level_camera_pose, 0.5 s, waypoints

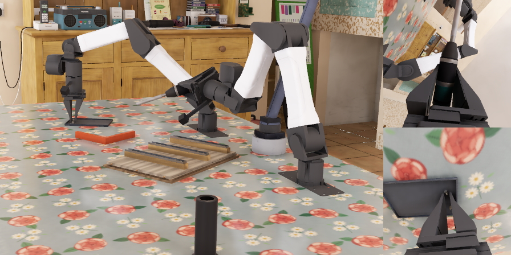R -395 458 2100, -1 100 1, -100 -1 -9, 12. L -20 311 1890, -56 -10 82, -34 -88 -34, 34. Camera 473, 0 22 98, 100 -2 0
R401615775499600501400499491012 L495578722444490582466412466034

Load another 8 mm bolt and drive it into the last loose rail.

R402615775500600500400500491001 L495578722444490583466412467024
